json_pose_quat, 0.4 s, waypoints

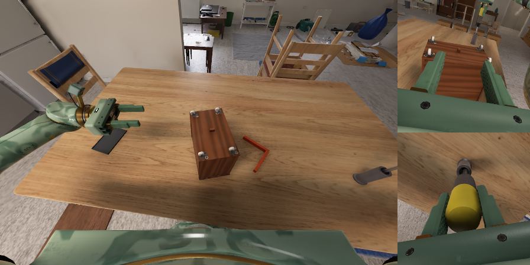R 325 -680 257, 8 6 -100, 61 -79 0, 37. L 432 186 272, 4 -100 -2, -100 -4 0, 50. Base. Head 0 54. Camera 154 -1 568, 59 0 -81, 0 -100 0
{"right": {"position": [0.325, -0.680, 0.257], "rotation": [0.014, -0.946, -0.321, -0.047], "gripper": 0.037}, "left": {"position": [0.432, 0.186, 0.272], "rotation": [0.484, 0.516, -0.495, 0.504], "gripper": 0.050}, "base": [0.000, 0.000, 0.000], "head": [0.000, 0.941]}

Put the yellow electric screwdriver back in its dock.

{"right": {"position": [0.324, -0.680, 0.212], "rotation": [0.013, -0.946, -0.322, -0.045], "gripper": 0.000}, "head": [0.000, 0.939]}
